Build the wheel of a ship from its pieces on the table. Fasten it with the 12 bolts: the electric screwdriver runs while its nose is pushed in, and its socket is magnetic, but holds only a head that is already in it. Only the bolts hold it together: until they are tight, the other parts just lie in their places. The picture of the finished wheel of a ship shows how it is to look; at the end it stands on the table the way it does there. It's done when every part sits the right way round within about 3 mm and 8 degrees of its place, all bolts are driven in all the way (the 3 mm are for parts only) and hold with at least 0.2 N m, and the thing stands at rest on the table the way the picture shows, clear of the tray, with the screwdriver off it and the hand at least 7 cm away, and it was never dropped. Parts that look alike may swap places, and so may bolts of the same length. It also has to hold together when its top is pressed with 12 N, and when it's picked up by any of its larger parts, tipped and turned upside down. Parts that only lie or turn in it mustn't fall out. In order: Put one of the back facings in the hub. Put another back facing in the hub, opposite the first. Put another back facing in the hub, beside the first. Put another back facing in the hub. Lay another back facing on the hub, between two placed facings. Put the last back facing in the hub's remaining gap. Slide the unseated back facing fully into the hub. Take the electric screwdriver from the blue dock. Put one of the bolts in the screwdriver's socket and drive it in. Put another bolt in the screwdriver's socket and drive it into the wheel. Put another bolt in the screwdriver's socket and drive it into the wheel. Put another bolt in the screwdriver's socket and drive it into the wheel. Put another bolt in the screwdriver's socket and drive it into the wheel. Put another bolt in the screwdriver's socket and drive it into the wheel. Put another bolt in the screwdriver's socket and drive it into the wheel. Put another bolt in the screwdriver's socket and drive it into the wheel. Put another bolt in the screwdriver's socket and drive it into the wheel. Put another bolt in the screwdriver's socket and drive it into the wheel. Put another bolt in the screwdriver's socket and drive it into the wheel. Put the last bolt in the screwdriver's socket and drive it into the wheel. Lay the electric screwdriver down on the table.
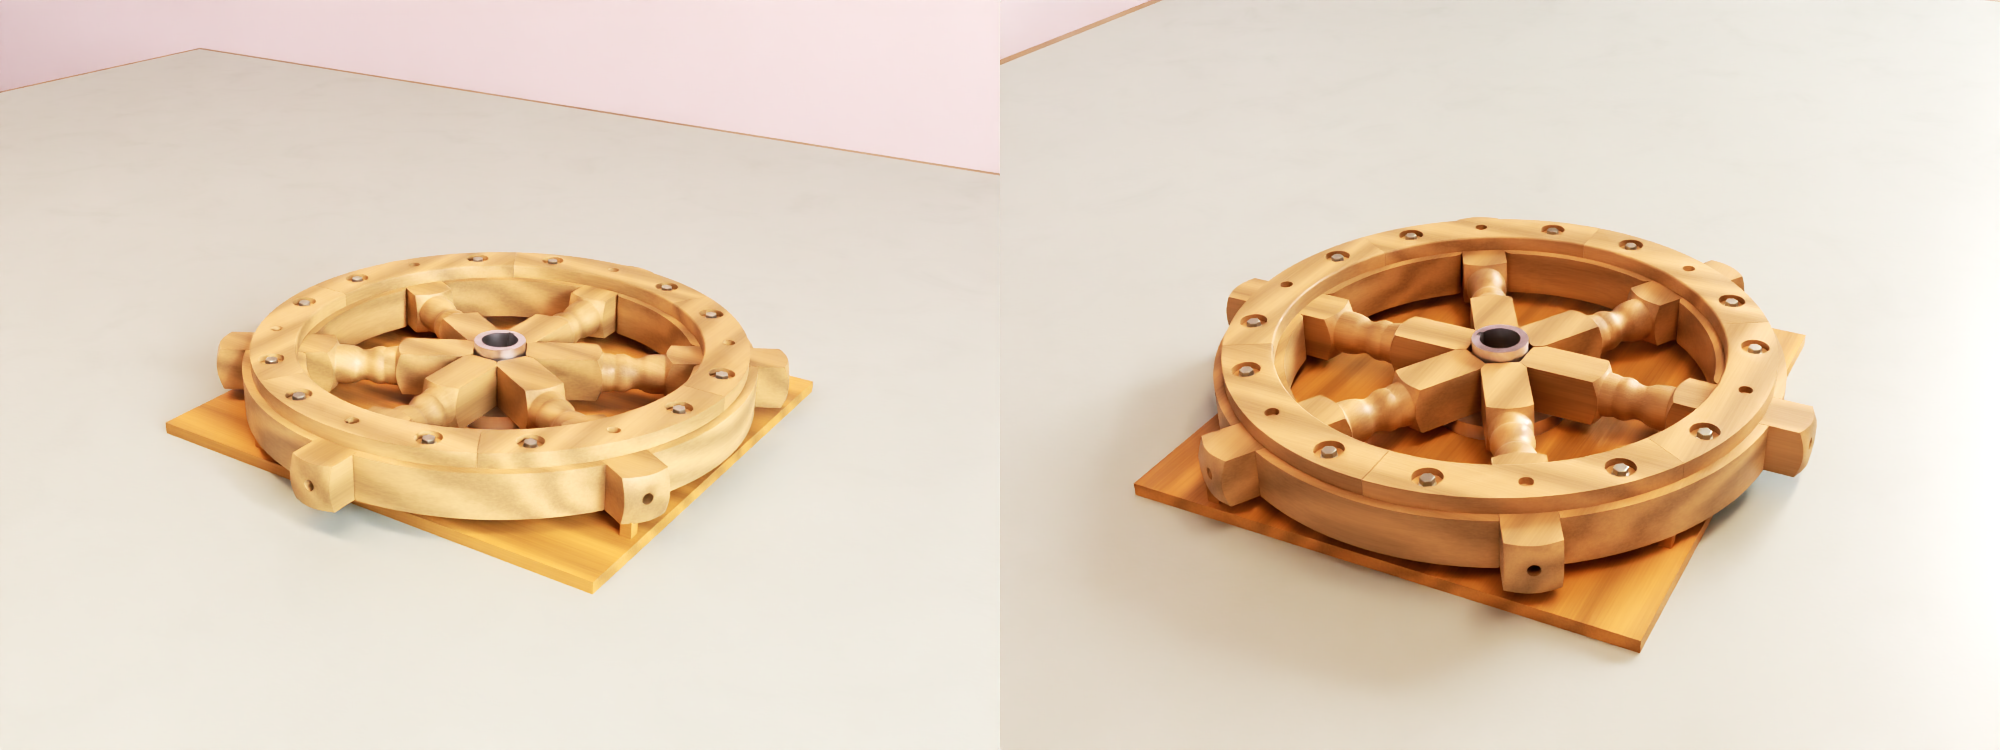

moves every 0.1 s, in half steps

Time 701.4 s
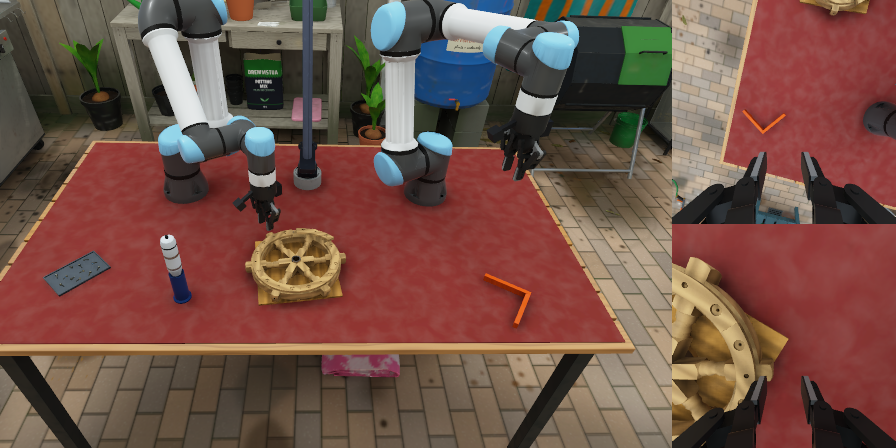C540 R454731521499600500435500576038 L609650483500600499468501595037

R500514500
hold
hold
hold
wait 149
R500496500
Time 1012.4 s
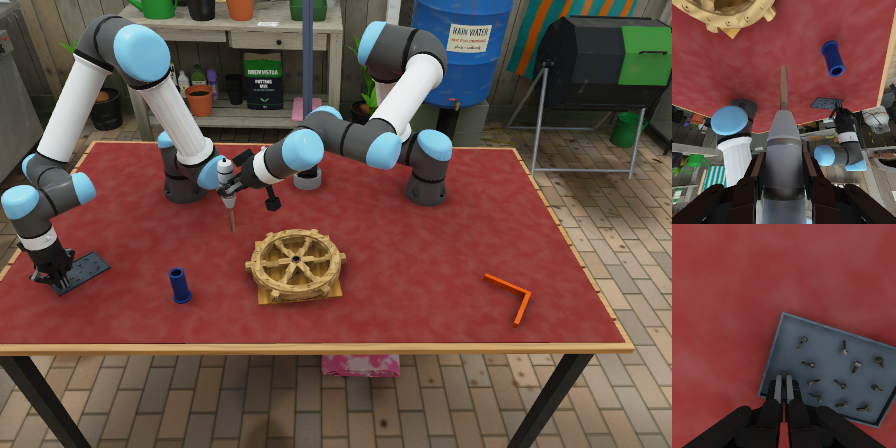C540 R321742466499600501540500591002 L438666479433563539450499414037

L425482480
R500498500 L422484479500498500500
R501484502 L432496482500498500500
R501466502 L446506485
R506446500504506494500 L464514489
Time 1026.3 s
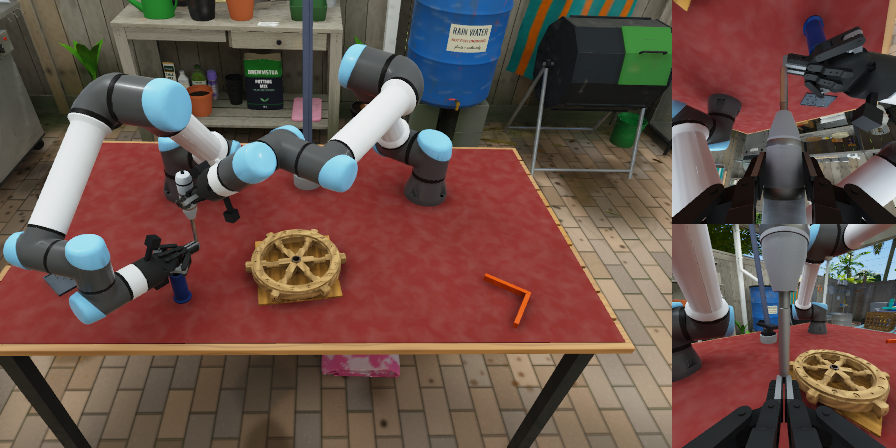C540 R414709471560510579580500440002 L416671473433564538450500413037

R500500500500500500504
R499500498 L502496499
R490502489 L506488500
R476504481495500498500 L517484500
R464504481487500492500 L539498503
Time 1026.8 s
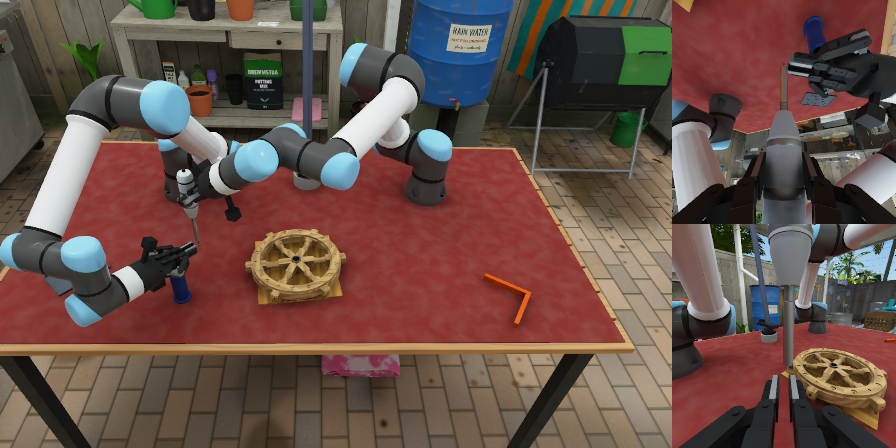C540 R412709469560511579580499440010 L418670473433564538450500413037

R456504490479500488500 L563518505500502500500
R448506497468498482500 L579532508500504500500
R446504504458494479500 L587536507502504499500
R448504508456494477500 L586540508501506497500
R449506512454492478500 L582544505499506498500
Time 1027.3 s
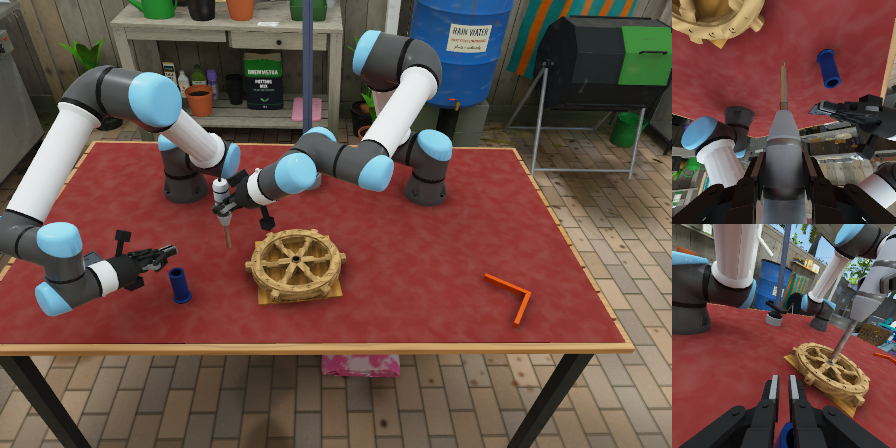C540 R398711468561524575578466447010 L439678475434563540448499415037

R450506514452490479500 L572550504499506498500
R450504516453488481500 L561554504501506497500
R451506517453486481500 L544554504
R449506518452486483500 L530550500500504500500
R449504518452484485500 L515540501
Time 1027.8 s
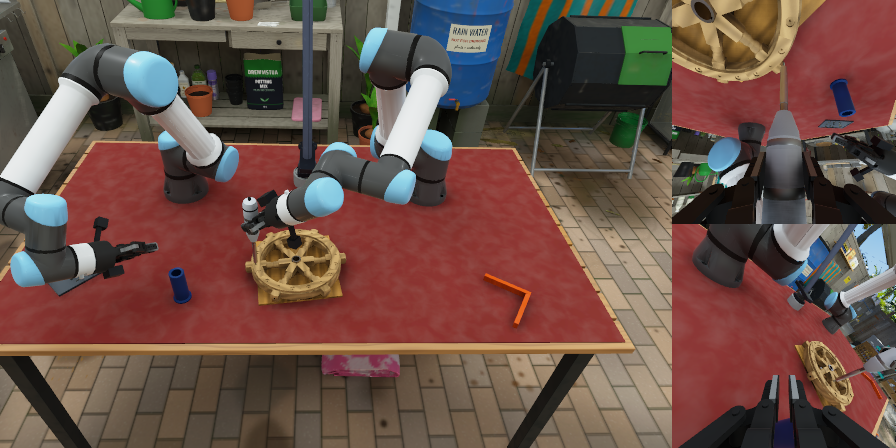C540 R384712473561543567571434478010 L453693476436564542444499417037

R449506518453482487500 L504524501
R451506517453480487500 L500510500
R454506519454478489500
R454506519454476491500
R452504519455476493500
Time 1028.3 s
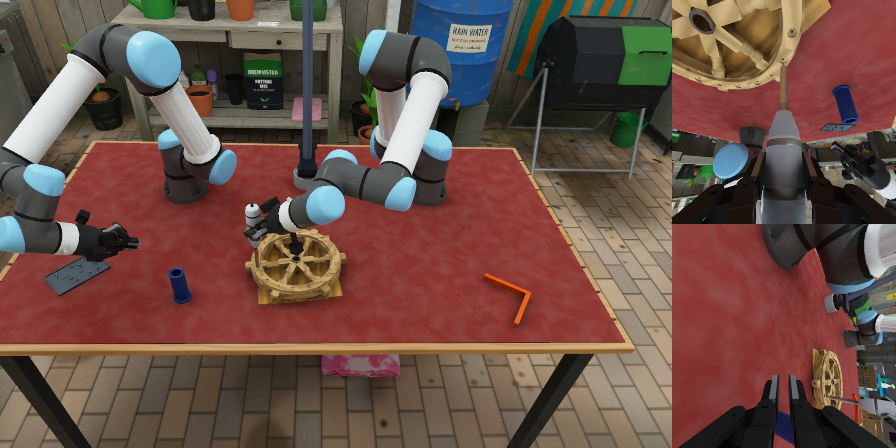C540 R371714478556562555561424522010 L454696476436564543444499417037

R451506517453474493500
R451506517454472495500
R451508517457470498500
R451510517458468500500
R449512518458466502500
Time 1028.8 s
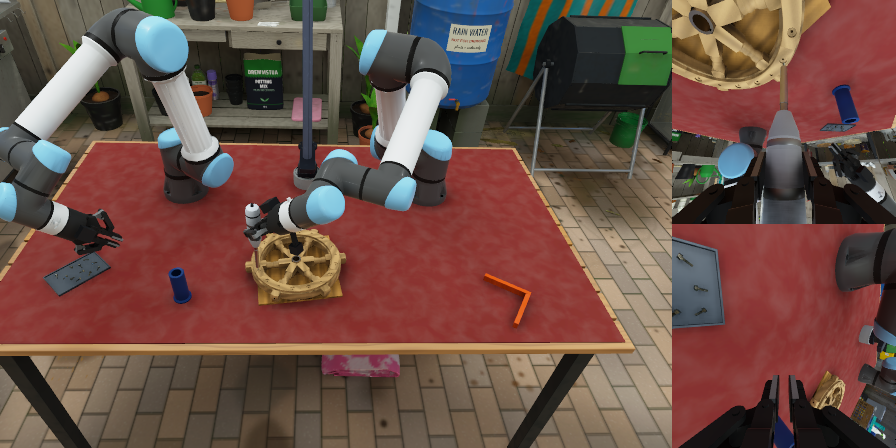C540 R357716482547579540545440566010 L454696476436564543444499417037

R449512518462466505500
R451512517462464507500
R451514517463462509500
R452516515466462512500
R454520514467462514500
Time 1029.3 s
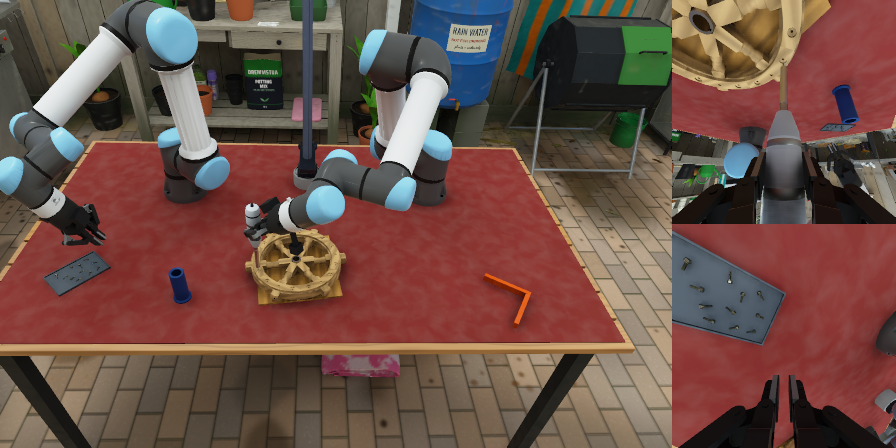C540 R343720487532592523519470593010 L454696476436564543444499417037

R454524514469460515500
R457528515473460518500
R459532515474458522500
R464538513476458523500
R472542512482462521500
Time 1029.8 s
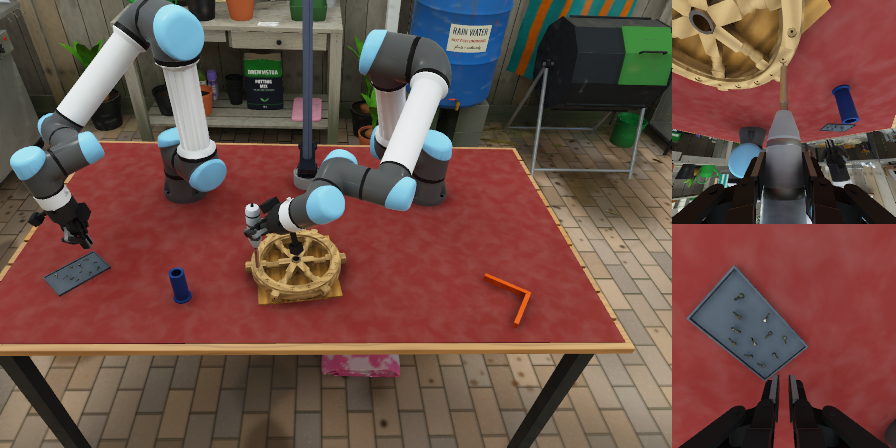C540 R332728491511599507483495598010 L454696476436564543444499417037

R480542509486468520500
R489538506490478514500
R496528501495488510500
R499516498
R502506499
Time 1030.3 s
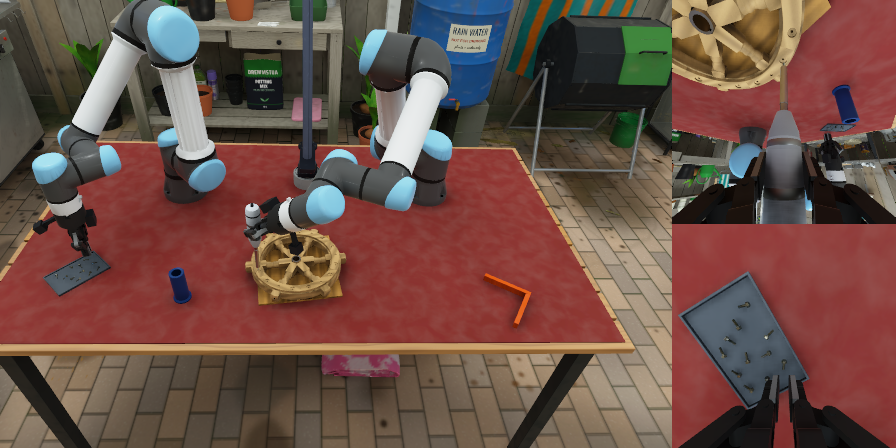C540 R329737492499600501466499594010 L454696476436564543444499417037

hold
hold
hold
hold
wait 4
R500500500500498500500
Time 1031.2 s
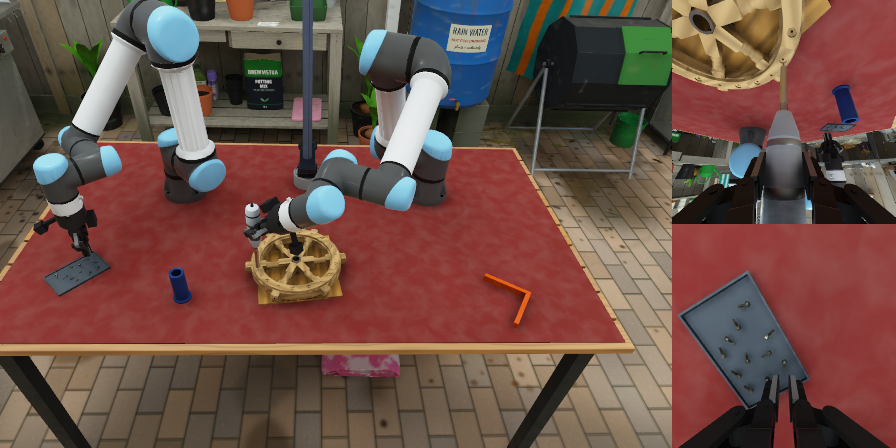C540 R329737492499600501466499594010 L454696476436564543444499417037

hold
hold
hold
hold
hold
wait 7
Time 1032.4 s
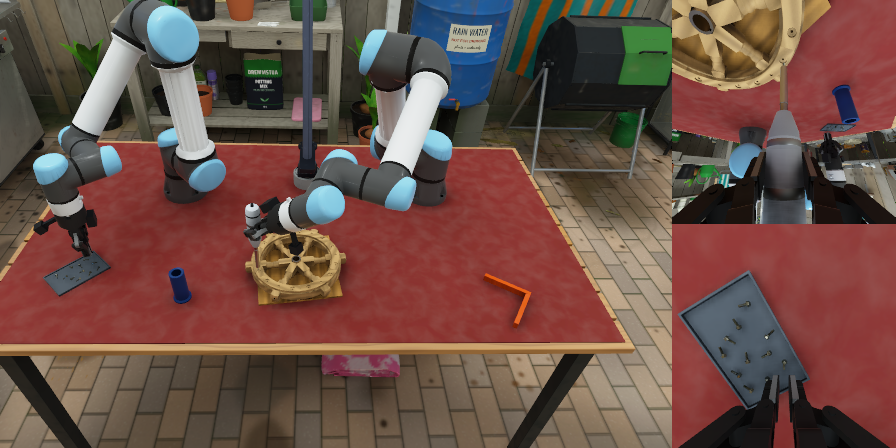C540 R329737492499600501466499594010 L454696476436564543444499417037

hold
hold
hold
hold
hold
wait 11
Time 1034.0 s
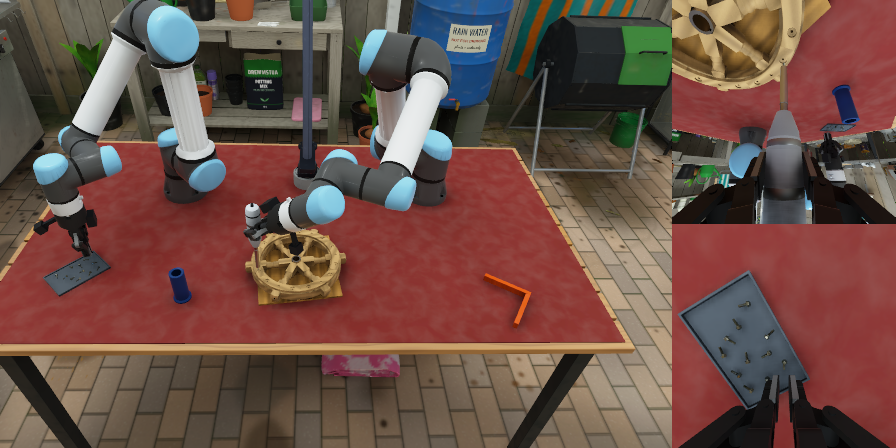C540 R329737492499600501466499594010 L454696476436564543444499417037

hold
hold
hold
hold
hold
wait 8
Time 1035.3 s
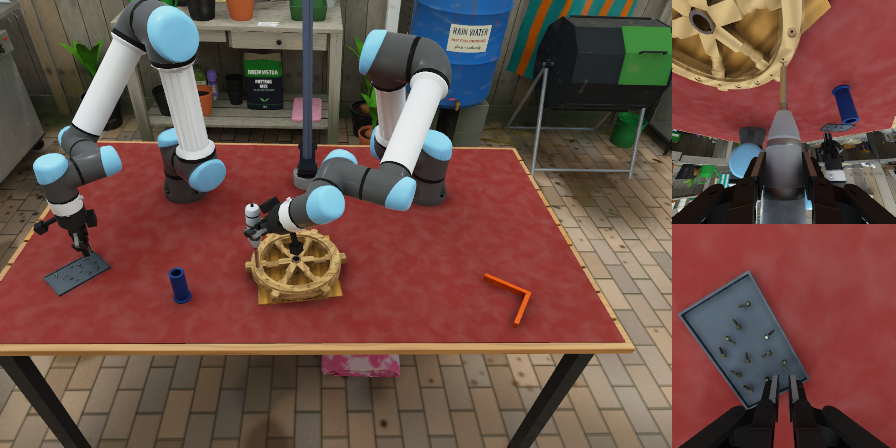C540 R329737492499600501466499594010 L454696476436564543444499417037

hold
hold
hold
hold
hold
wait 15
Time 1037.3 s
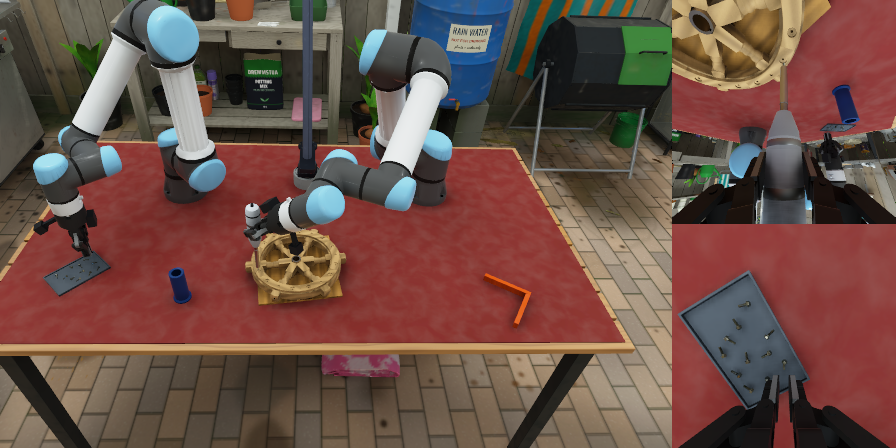C540 R329737492499600501466499594010 L454696476436564543444499417037

hold
hold
hold
hold
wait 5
R500502500 L502500499
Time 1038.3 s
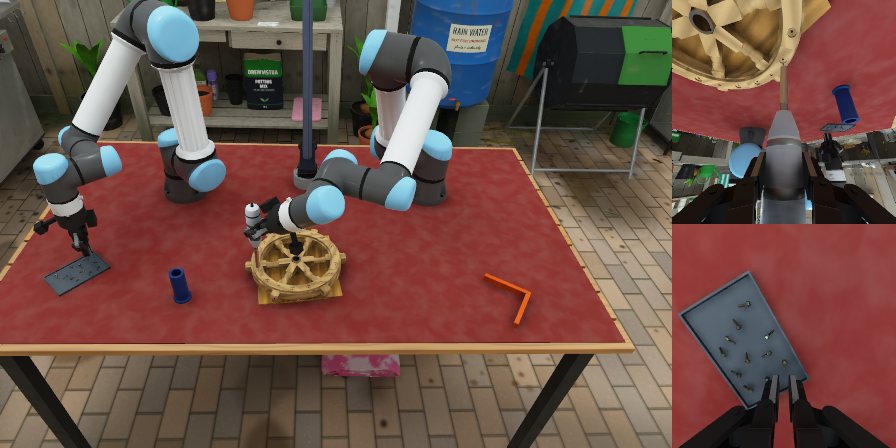C540 R329737492499600501466499594010 L454696476436564543444499417037

R500512500 L503504501
R498520501 L503506501
R498520501 L501506502
R500516500 L500504500
R500512500 L500504500
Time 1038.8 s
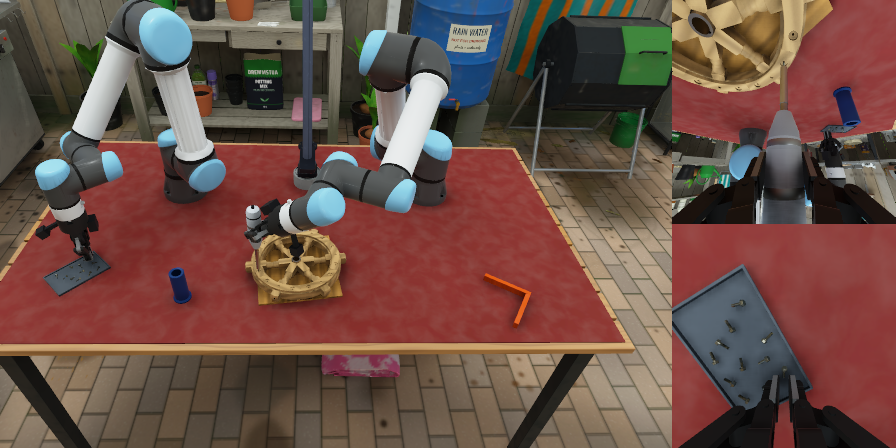C540 R329741492499600501466499594010 L454698476436564543444499417037

R500508500
R500504500
R500502500500500500503 L502500499
R500502500500500500503 L502502499
R500500500500500500494 L500502500
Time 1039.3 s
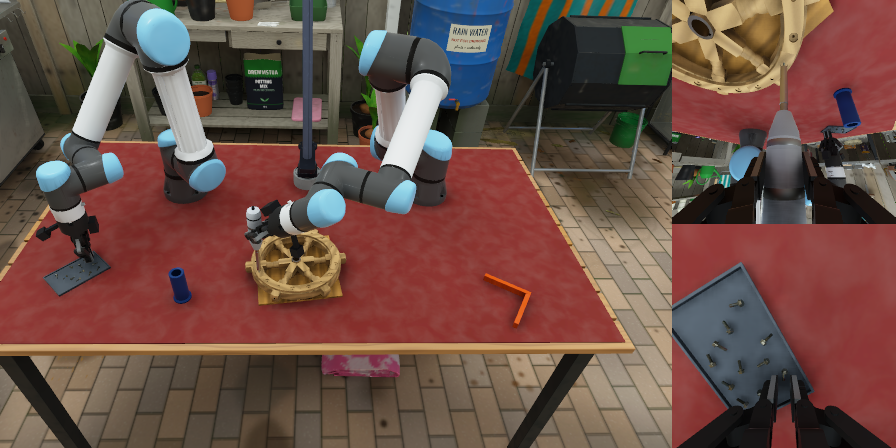C540 R328742492499600501466499594006 L454699476436564543444499417037

L500504500
hold
hold
L500504500
R496502499
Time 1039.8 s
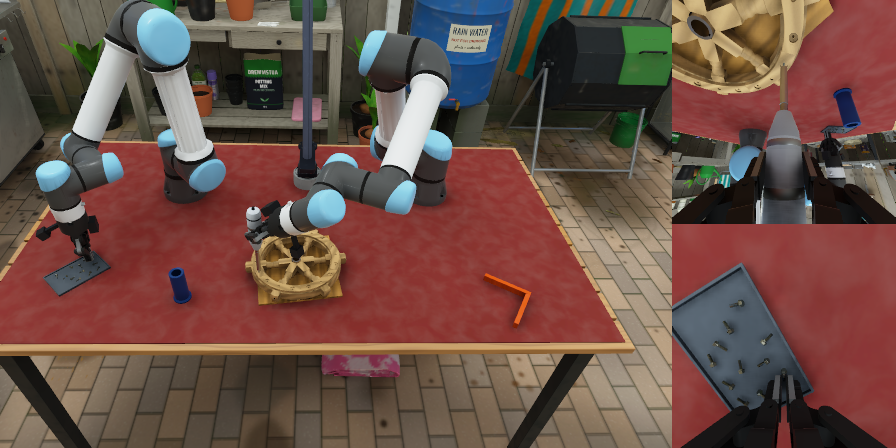C540 R328742492499600501465499594005 L454699476436564543444499417037

R493502498
hold
hold
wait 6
L500498500
L500494500
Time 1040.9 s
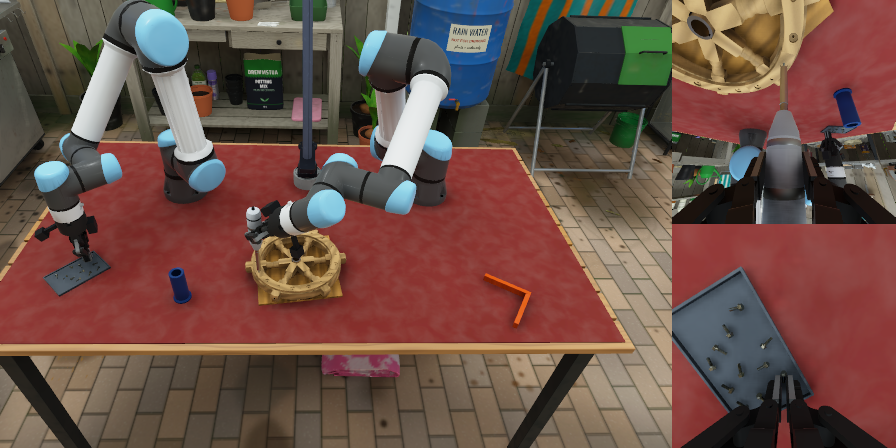C540 R328742492499600501466499594005 L454699476436564543444499417037

L500494500
L500492500
hold
L500498500
L499502498
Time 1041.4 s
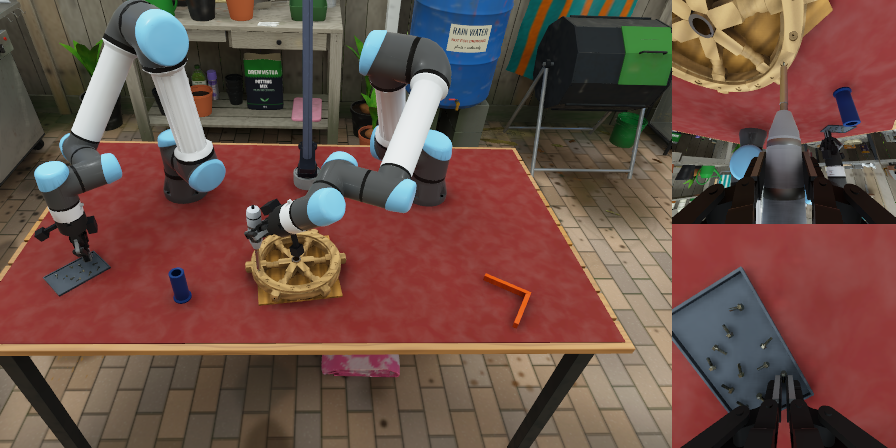C540 R328742492499600501466499594005 L454698476436564543444499417037

L499504498
L500504500
L500502500
L500504500
L500506500
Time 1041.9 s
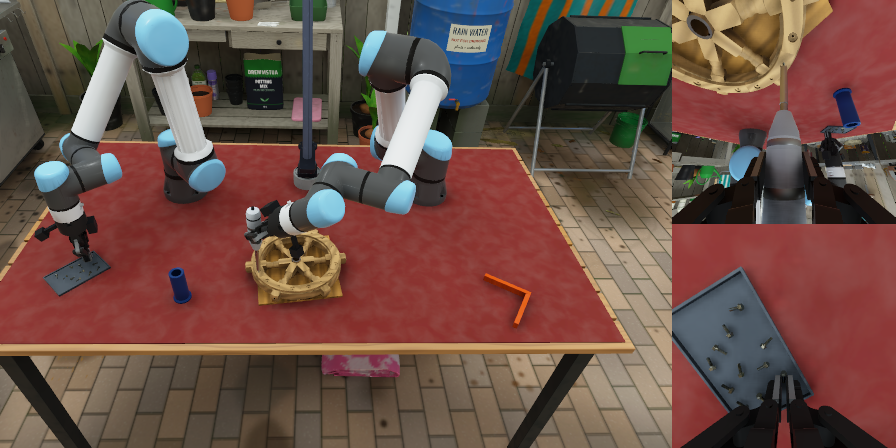C540 R328742492499600501466499594005 L454699476436564543444499417037

hold
hold
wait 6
L500498500
L502492499
L503488501
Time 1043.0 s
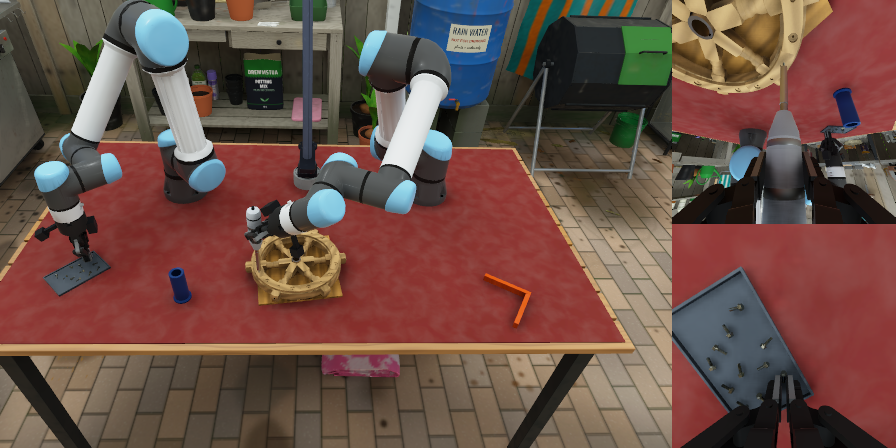C540 R328742492499600501466499594005 L454698476436564543444499417037

L501484502
L500488500
hold
hold
hold
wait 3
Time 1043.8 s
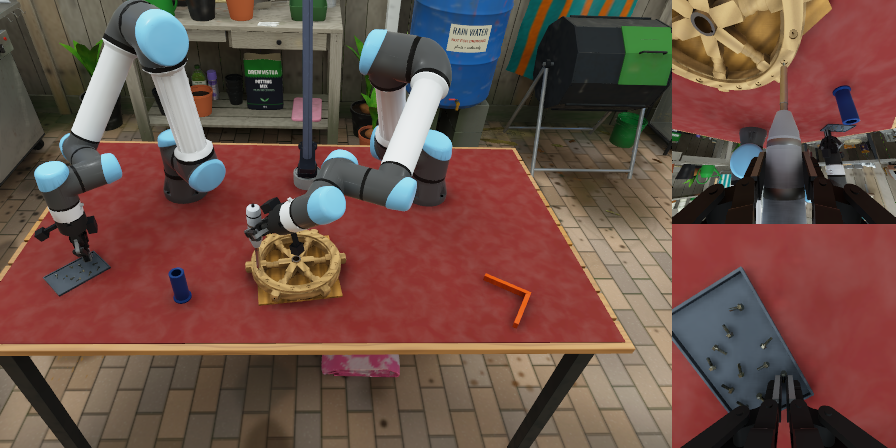C540 R328742492499600501466499594005 L454696476436564543444499417037

hold
hold
hold
hold
hold
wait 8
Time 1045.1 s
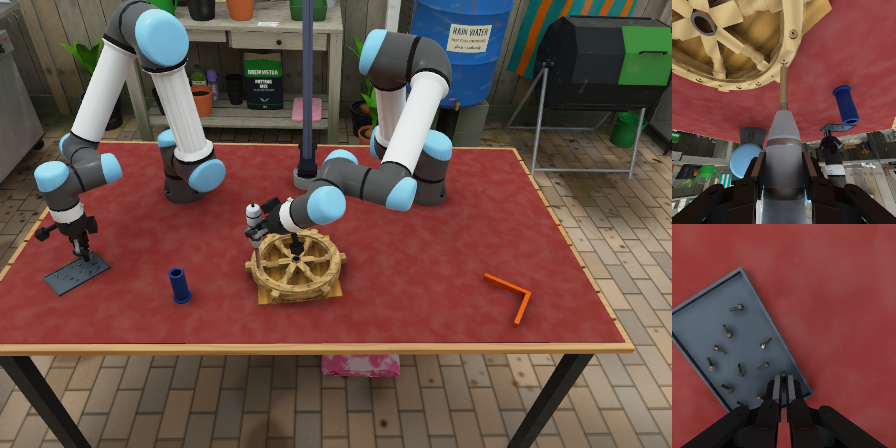C540 R328742492499600501466499594005 L454696476436564543444499417037

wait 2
L500500500
L500504500
L500504500
L500504500
L500502500
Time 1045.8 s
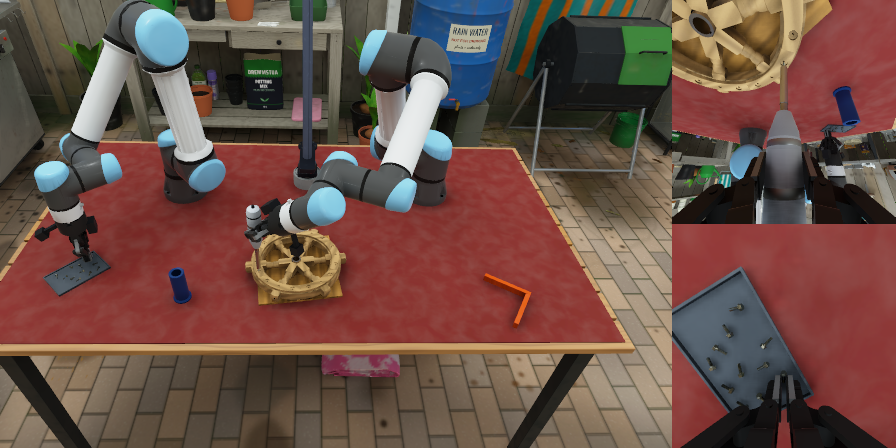C540 R328742492499600501466499594005 L454697476436564543444499417037

L500502500
L500502500
L500502500
L500502500
L500502500
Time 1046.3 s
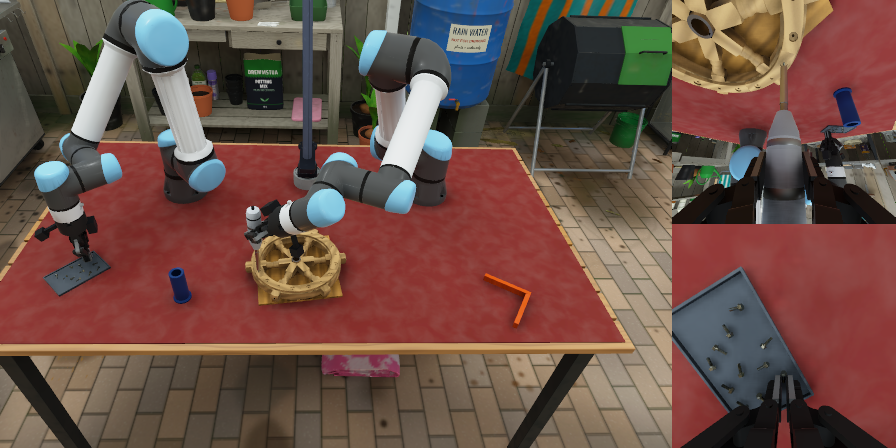C540 R328742492499600501466499594005 L454698476436564543444499417037

L500502500
L500502500
L500502500
hold
hold
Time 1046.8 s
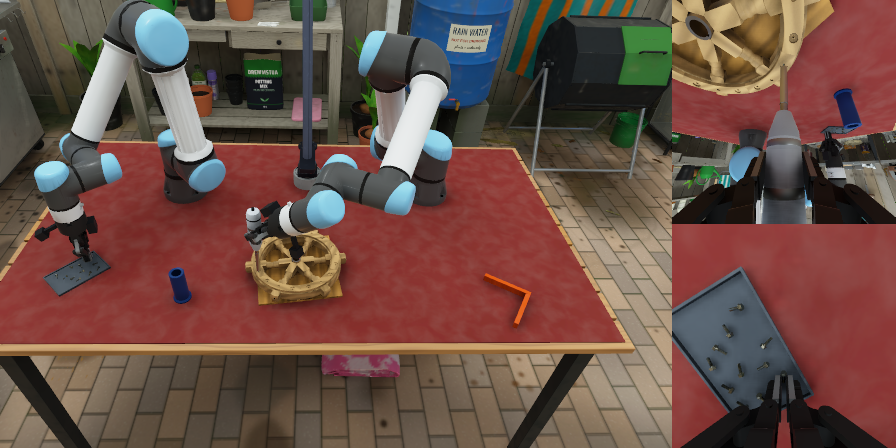C540 R328742492499600501466499594005 L454699477436564543444499417037

hold
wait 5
R500500500500500500495
L500502500
L500506500
L500508500
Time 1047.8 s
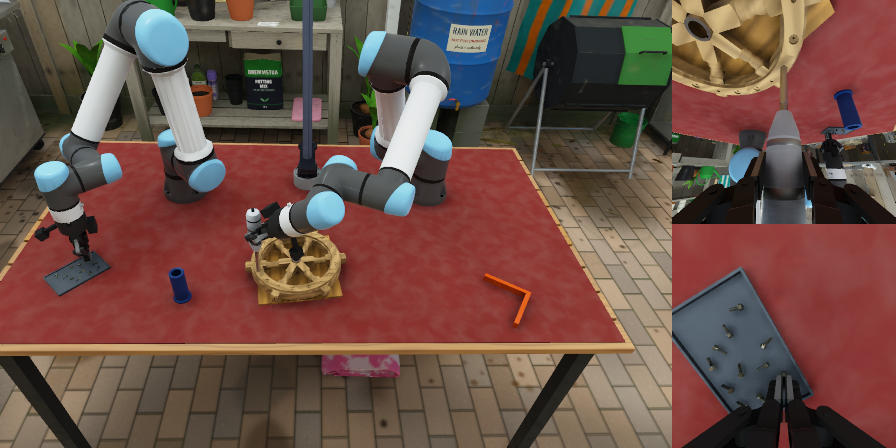C540 R328742492499600501466499594002 L454700477436564543444499417037

L502508499
L502508499
R500498500 L502508499
R502486499
R503470497501502497500 L500508500
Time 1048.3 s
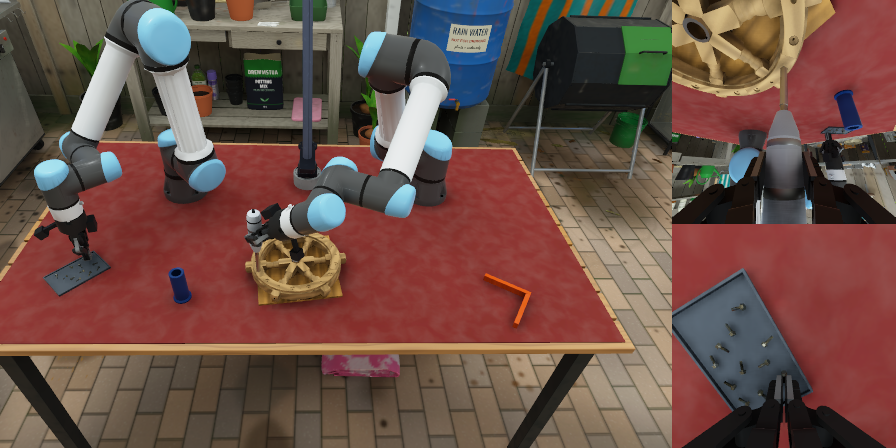C540 R328740492499600501466499594002 L454701476436563543444499417037

R503456497502506495500
R508446497506514492500
R516446497510526486500
R523450494516534479500
R531454491520540478500 L499506498
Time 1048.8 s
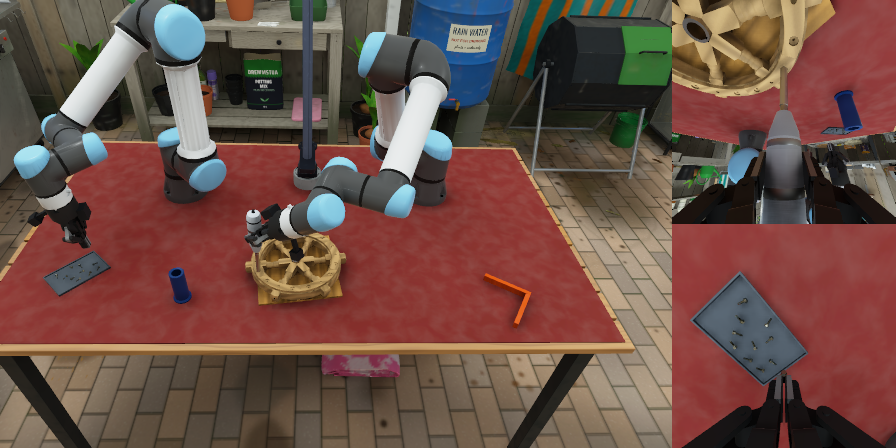C540 R332726490512599508487493599002 L454701476436563543444499417037

R536456489524542477500
R541462485527542480500
R545468484529542481500
R549474483534542483500 L502506499
R550480484535540485500
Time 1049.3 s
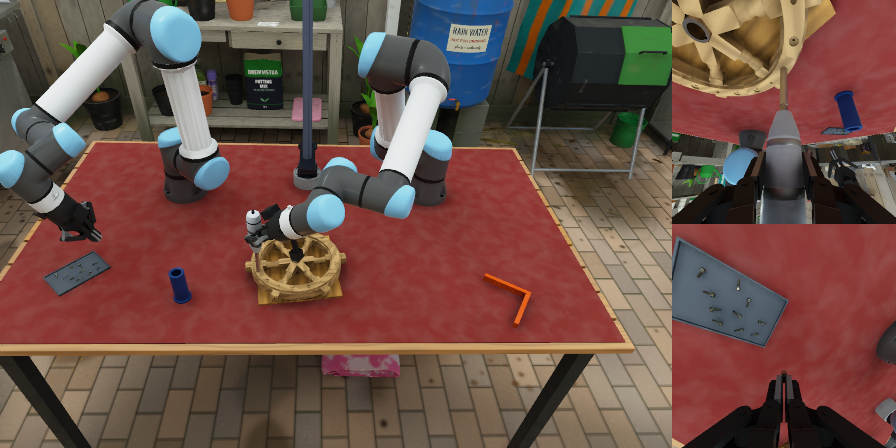C540 R343718487531592523519471594002 L454701476436563543444500417037

R552482484536540489500
R553484483539538490500 L500506500
R553488483540536494500
R555490481541536496500
R557490480544534499500
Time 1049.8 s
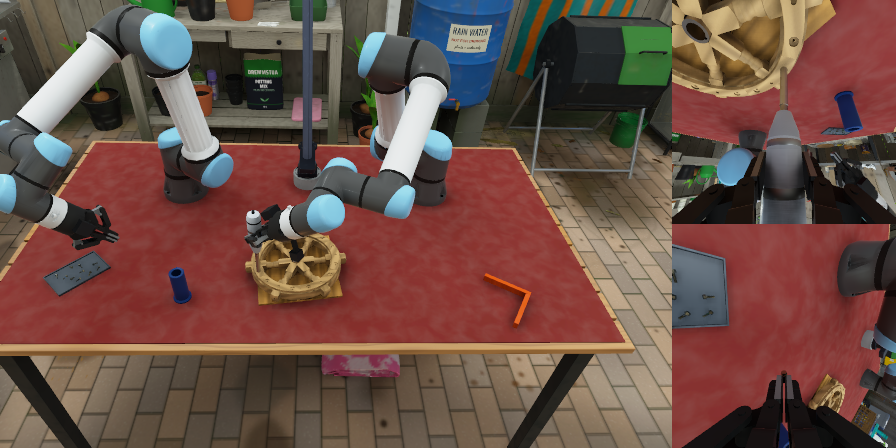C540 R358713482547578541549438562002 L454701476436563543444500417037

R557492480544532499500
R557494480546530503500
R555496481546528505500 L501506502
R555498481547526507500
R555498481548526509500
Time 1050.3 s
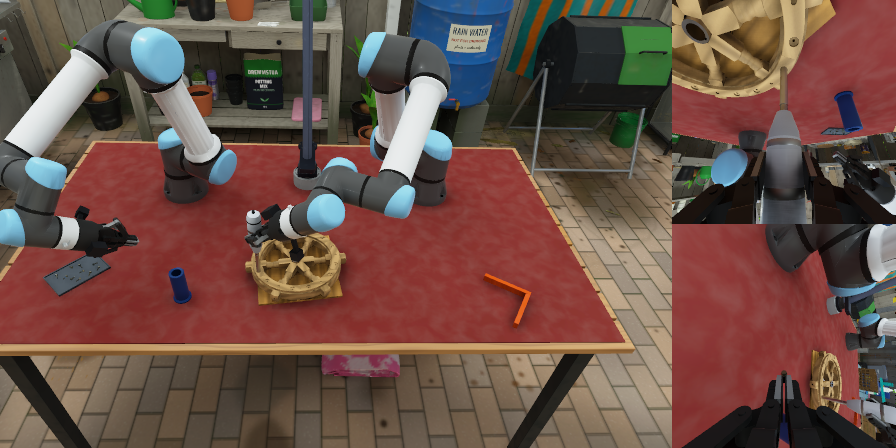C540 R374711477556560557564425517002 L454702476436564543444499417037

R555498481548524510500
R553498483549522512500
R553498483550520514500 L500506500
R553496481548518517500 L499506498
R555496481548516517500
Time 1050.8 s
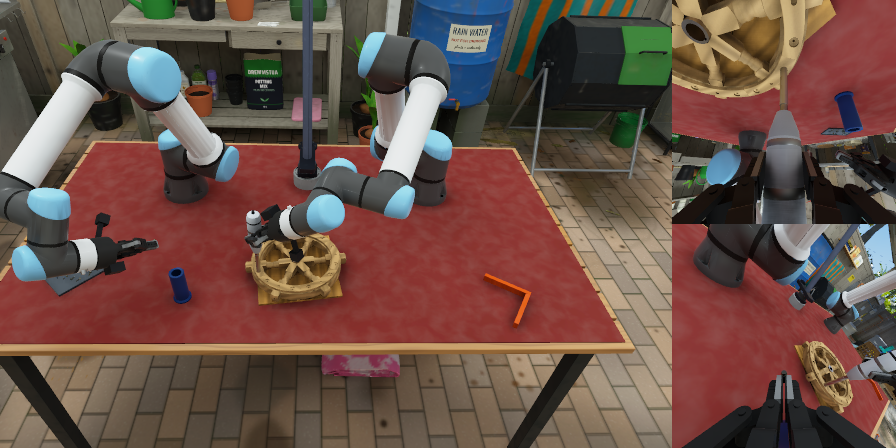C540 R388710472560541569574439473002 L454702476436564543444500417037

R555496482548514517500
R557498486549514519500
R555498489548512521500 L500506500
R556498491549508523500
R557500493547506524500
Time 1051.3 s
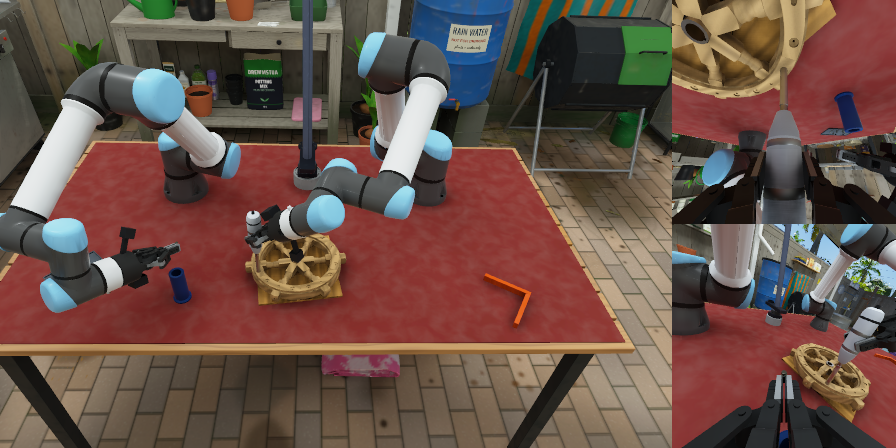C540 R404709469560521577580475445002 L454702476436564543444500417037

R555502500542506521500
R551502507536506519500
R543500512526504514500
R526502514515502507500
R512500509 L500502500
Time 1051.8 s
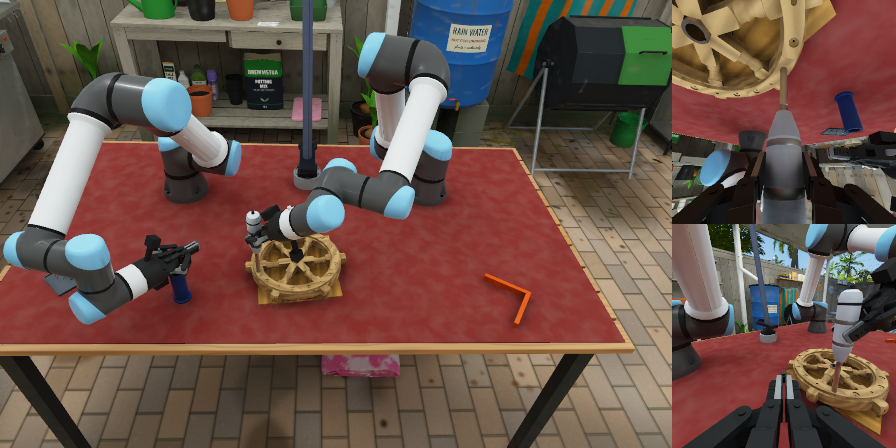C540 R415710471560510579579500439002 L454702476436564543444500417037

R503500503 L502498499
R500500500500500500500 L502496499498496501500
L500498500499492498500
L500496500499494498500
L502494499
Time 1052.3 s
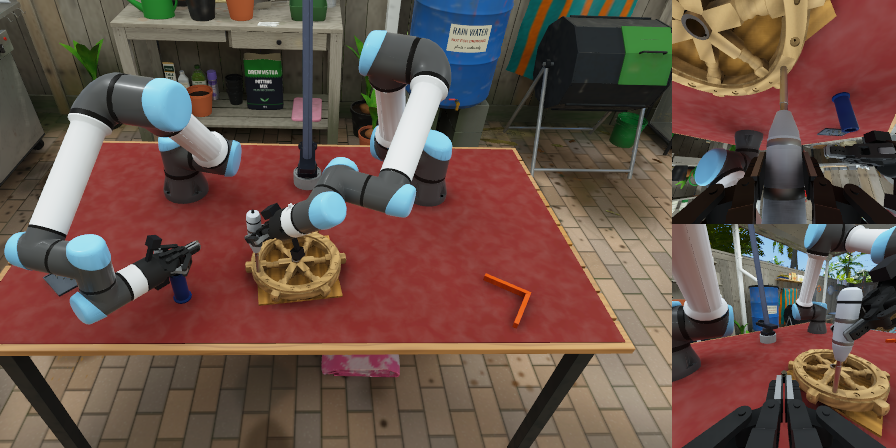C540 R415710471561510579579500439002 L454701476434564540447499415037

L502490499500496500500
L501488497500494500500
hold
L500498500500498500500
hold
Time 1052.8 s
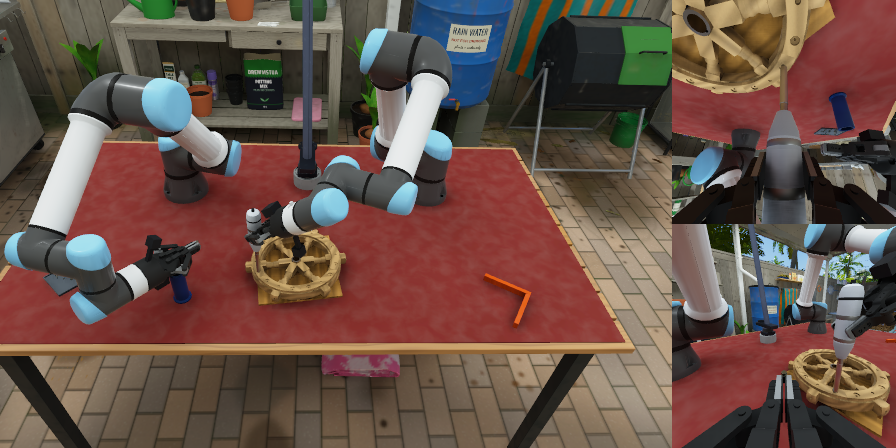C540 R415710471560510579579500439002 L454700476433564538450499413037

hold
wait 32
L500486500
L500470500
L491446499500502500500
L478428499
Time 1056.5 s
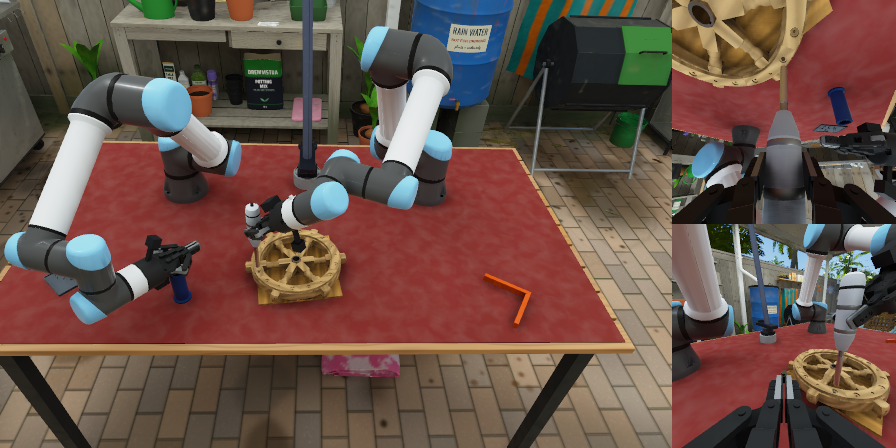C540 R415710471560510579579500439002 L453694476433564538450499414037

L457418498500506500500
L437422497500508500500
L426430495500510500500
L418432495501510502500
L418436495501508502500
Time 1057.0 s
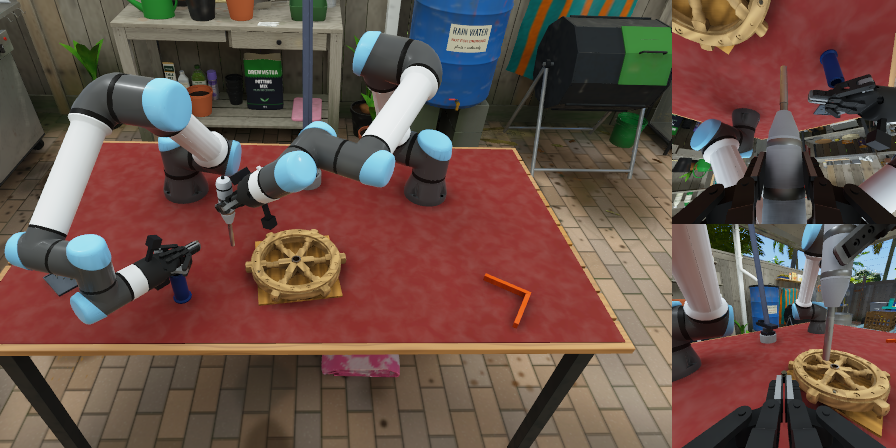C540 R415710471560510579580500439002 L436674475437564543443500418037

L417442493501508502500
L426460495501508502500
L435478496501508502500
L456498496501506502500
L474514499
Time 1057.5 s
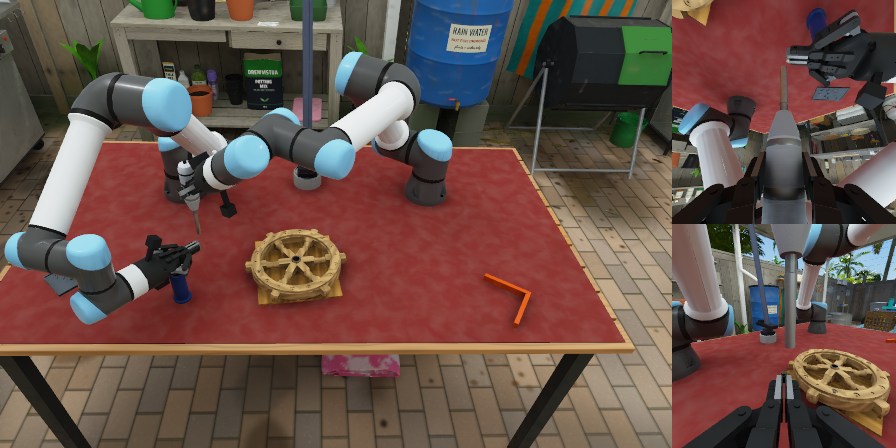C540 R415710471560510579579500439002 L418665474440564548437500422037

L489512498
L497504499
hold
hold
hold
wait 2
